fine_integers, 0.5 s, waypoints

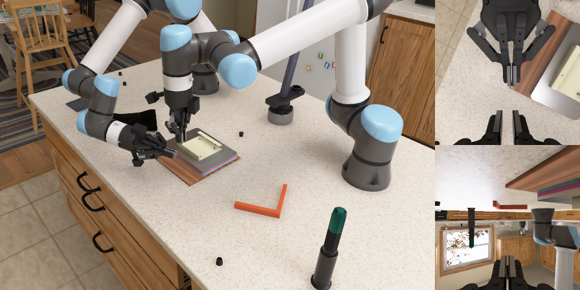R 558 38 113, -50 85 -16, -86 -50 0, 2. L 541 84 194, 0 0 -100, -88 -48 0, 12. Camera 1036 817 761, -54 -62 -57, -76 65 1
55805,3807,11314,-17365,10008,14734,180,54106,8408,19423,26966,-16033,20,1207

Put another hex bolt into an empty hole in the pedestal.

55830,3784,11302,-17376,10010,14738,0,54356,6687,16158,27176,-15676,21,1207
